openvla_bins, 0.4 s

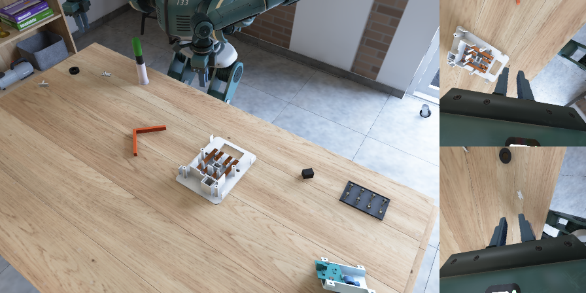R -564 -495 1458, 1 66 75, 34 -70 62, 24. L -56 -228 1222, 0 67 75, 26 -72 64, 18. Base. Camera 1027, 0 -66 -75

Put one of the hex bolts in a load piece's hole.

128 128 128 128 128 128 56 128 128 128 128 128 128 42 128 176 128
